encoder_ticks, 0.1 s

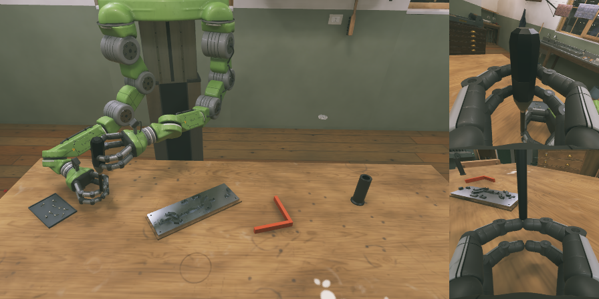R joints 47 -24 66 44 111 -110 30, 506 -299 58, 69 68 -25, 70 -71 0, 0, tips 18 -8 131, 18 6 130, -18 8 131, -18 -7 132. L joints -36 -15 63 58 63 -36 62, 534 -267 234, 48 -88 -5, -84 -48 24, 27, tips 18 21 146, 18 -22 146, -18 -22 146, -18 21 146. Torso joints 615. Base. Camera 1292 -64 717, -81 20 -55, 23 97 1
2581,1771,2796,2545,3307,795,2392,0,18,-8,131,18,6,130,-18,8,131,-18,-7,132,1635,1882,2767,2711,2770,1635,2759,27,18,21,146,18,-22,146,-18,-22,146,-18,21,146,615,0,0,2048

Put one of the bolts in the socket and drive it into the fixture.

2581,1769,2797,2546,3306,795,2393,6,18,-11,131,18,12,130,-18,12,130,-18,-11,131,1635,1881,2768,2711,2769,1634,2761,12,18,-8,132,19,22,120,-17,21,121,-18,-21,121,615,0,0,2048
